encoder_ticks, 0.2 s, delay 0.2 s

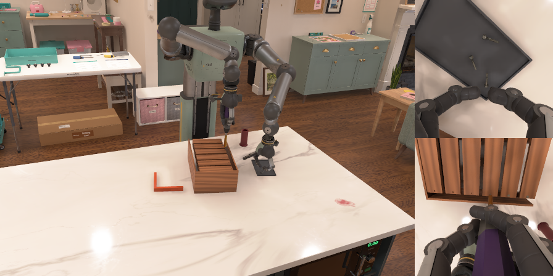R joints 121 23 -120 107 -66 20 -1, 516 -108 1030, 4 0 -100, -99 12 -4, 23, tips 0 -10 144, 23 -9 141, 0 30 146, -23 -8 141. L joints 81 6 -111 57 -69 8 -19, 593 64 789, -6 -2 -100, 95 31 -7, 8, tips 0 14 129, 23 -102 129, 0 -12 131, -23 -103 129. Torso joints 756. Base. Camera 1864 -816 1729, -81 36 -46, 38 92 5
3430,2308,687,3266,1302,2276,2033,23,0,-10,144,23,-9,141,0,30,146,-23,-8,141,2975,2121,786,2697,1268,2136,1836,8,0,14,129,23,-102,129,0,-12,131,-23,-103,129,756,0,0,2048

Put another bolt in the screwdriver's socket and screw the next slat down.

3425,2307,686,3266,1304,2271,2033,8,0,14,129,23,-9,141,0,-5,132,-23,-8,141,2975,2122,787,2698,1268,2136,1836,8,0,13,129,23,-103,129,0,-12,131,-23,-102,130,756,0,0,2048
